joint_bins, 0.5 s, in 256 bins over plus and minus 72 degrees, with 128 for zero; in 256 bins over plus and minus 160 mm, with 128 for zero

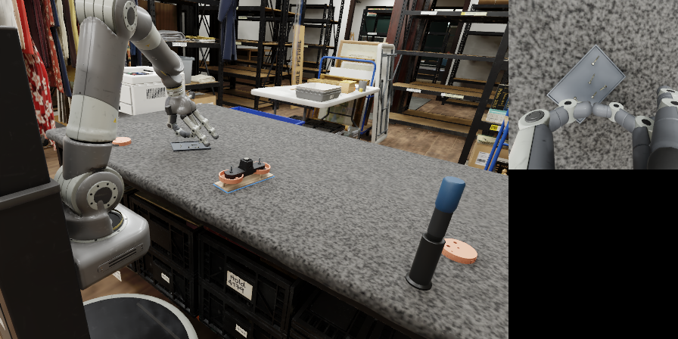R joints 2 10 33 107 -36 63 102, 543 205 50, 25 -4 -97, 16 -98 9, 0, tips 0 -14 155, 30 113 167, 0 8 156, -30 113 167. Torso joints 454. Base. Camera -236 -680 427, 75 53 -40, 60 -80 7

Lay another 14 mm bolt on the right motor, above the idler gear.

118 130 129 131 104 133 200 9 128 127 129 128 134 123 128 130 129 128 134 123 128 128 128 128
